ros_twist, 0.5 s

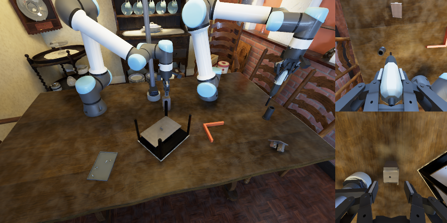R 151 67 914, 0 0 -100, 100 -6 0, 58. L 379 639 1069, 1 -1 -100, -9 -100 1, 32. Camera 957 -89 1446, -74 15 -66, 20 98 0

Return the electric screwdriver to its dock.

right_twist: {linear: {x: 0.000, y: 0.000, z: 0.000}, angular: {x: 0.00, y: 0.00, z: 0.00}}
right_gripper: {position: 0.058}
left_twist: {linear: {x: -0.003, y: 0.065, z: 0.004}, angular: {x: -0.01, y: 0.00, z: 0.71}}
left_gripper: {position: 0.023}
